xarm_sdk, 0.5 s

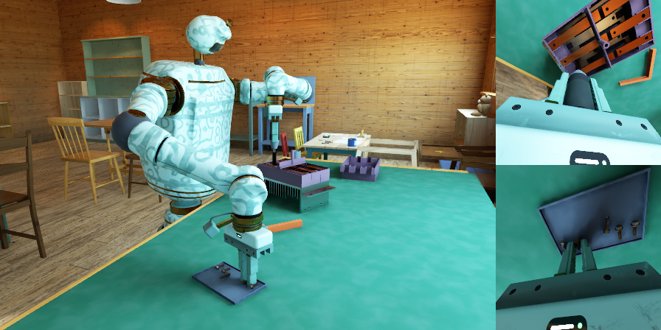R 495 -487 16, 0 0 -100, -90 43 0, 12. L 342 95 231, -1 0 -100, 35 -94 0, 37. Base. Camera 800 -1144 445, -41 88 -23, 91 41 -1
right.set_servo_cartesian([495.2, -486.5, 16.1, -179.9, 0.0, -115.3])
right.set_gripper_position(91)
left.set_servo_cartesian([341.5, 94.8, 231.4, -179.8, 0.6, 20.7])
left.set_gripper_position(284)
base.move(0.0, 0.0, 0.0)

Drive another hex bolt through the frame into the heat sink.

right.set_servo_cartesian([495.2, -486.7, 15.8, -179.9, 0.0, -115.8])
right.set_gripper_position(0)
left.set_servo_cartesian([341.8, 94.6, 231.7, -179.8, 0.6, 20.8])
left.set_gripper_position(208)
base.move(-0.1, -0.1, 0.0)
